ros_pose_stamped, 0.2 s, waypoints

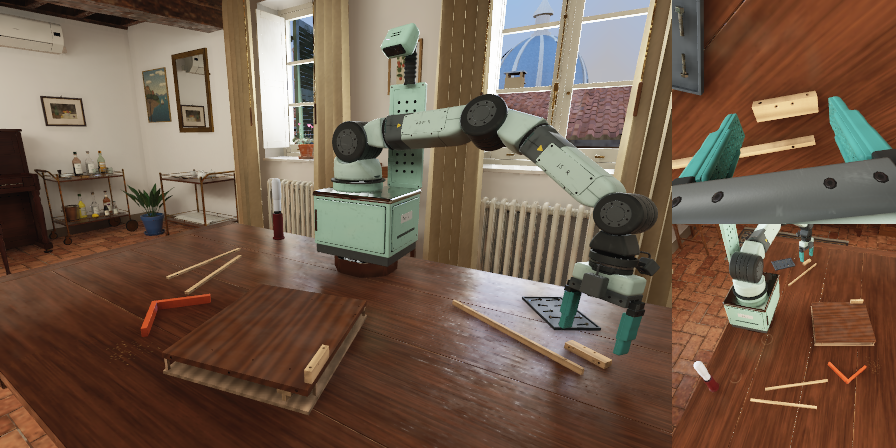R 174 580 45, 10 -7 -99, 51 86 -1, 86. Camera 928 534 406, -80 -55 -24, -57 82 -1
pose: {position: {x: 0.1742, y: 0.5798, z: 0.0455}, orientation: {x: 0.262, y: 0.963, z: -0.019, w: 0.059}}
gripper: {position: 0.0860}

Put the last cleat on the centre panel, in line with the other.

pose: {position: {x: 0.1741, y: 0.5796, z: 0.0415}, orientation: {x: 0.261, y: 0.963, z: -0.018, w: 0.058}}
